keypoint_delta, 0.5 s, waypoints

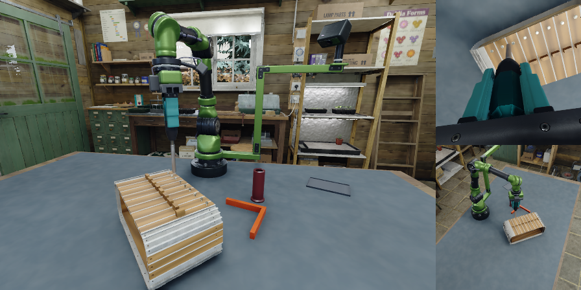R -122 78 528, 2 100 0, 40 -1 -92, 31. Camera 366, 0 26 97, 100 0 0

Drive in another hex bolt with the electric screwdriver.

R506504491513499472489499528
